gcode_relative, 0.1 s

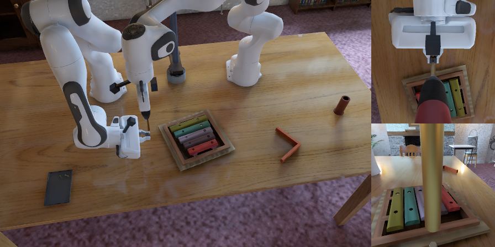R 455 -186 109, 0 99 -15, 100 0 0, 2. L 455 -177 326, 0 0 -100, -100 0 0, 35. Camera 1261 -161 1137, -63 11 -77, 16 99 0

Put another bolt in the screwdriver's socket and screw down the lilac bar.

T1 G91 G1 X0.0 Y0.0 Z0.0 A0.0 B0.0 C0.0 S0.0
T2 G91 G1 X0.0 Y0.0 Z0.0 A0.0 B0.0 C0.0 S25.3
